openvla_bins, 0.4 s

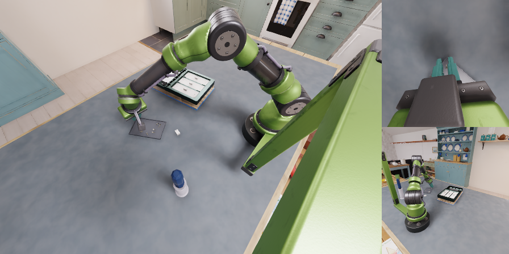R -254 -51 625, -28 21 94, 77 -54 35, 16. Camera 533, 0 -55 -84

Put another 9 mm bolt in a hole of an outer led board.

131 136 133 128 128 128 43
